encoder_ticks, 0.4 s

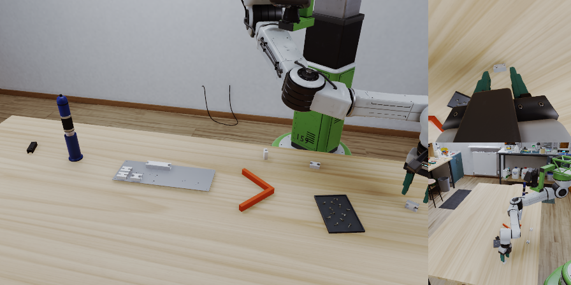R joints -54 76 -95 84 76 -84 -49, 331 600 57, 0 0 -100, -16 99 0, 45. Torso joints 379. Base. Camera 1273 840 721, -55 -64 -53, -76 65 0
1436,2912,966,3008,2914,1094,1485,45,379,0,0,2048

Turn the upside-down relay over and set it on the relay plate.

1484,2865,1057,2941,3047,1132,1334,45,379,0,0,2048
